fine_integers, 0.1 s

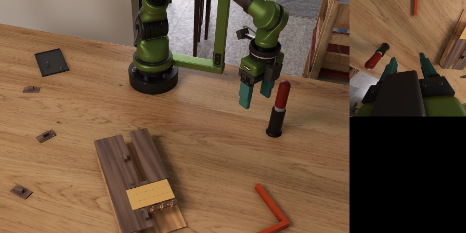R 258 363 217, 0 -1 -100, 81 -59 1, 62. Camera 1050 395 856, -70 -21 -68, -29 96 1
25788,36335,21736,27959,14179,-8,6231

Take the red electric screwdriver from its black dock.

21348,38845,22520,27719,14655,9,6231
